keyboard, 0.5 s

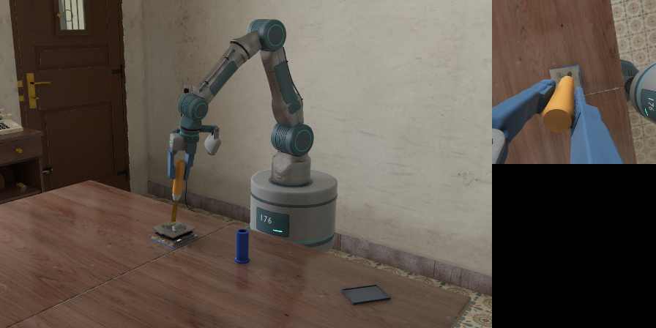R -205 524 1732, -15 98 13, 91 9 40, 32. Base. Camera 1505, 0 27 96, 100 -1 0

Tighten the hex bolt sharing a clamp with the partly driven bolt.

> a1 f5 w1 x32
